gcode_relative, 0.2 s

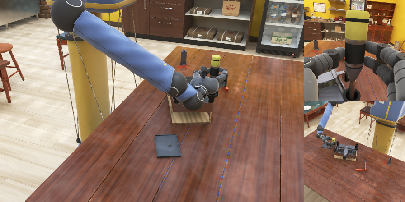R 723 -384 256, 11 99 3, 99 -11 1, 31, tips 0 -26 176, 15 27 178, -15 27 178. Base. Camera 874 -1565 757, -30 82 -48, 94 35 1

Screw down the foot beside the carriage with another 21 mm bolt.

G91 G1 X-0.2 Y-0.4 Z-0.7 A0.0 B0.0 C0.0 S15.8
